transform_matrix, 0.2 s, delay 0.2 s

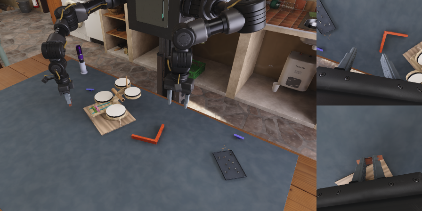R 624 -193 106, 0 0 -100, -60 -80 0, 17. L 470 388 256, 0 0 -100, 23 -97 0, 60. Camera 1116 747 823, -64 -45 -62, -58 81 0
right matrix: 0.800 -0.600 0.002 0.624 -0.600 -0.800 0.004 -0.193 -0.001 -0.005 -1.000 0.106; gripper: 0.017
left matrix: 0.972 0.233 0.002 0.470 0.233 -0.972 -0.003 0.388 0.001 0.003 -1.000 0.256; gripper: 0.060

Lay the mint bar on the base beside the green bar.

right matrix: 0.910 -0.415 0.003 0.610 -0.415 -0.910 -0.003 -0.098 0.004 0.001 -1.000 0.123; gripper: 0.011
left matrix: 0.972 0.234 0.002 0.470 0.234 -0.972 -0.004 0.388 0.001 0.004 -1.000 0.256
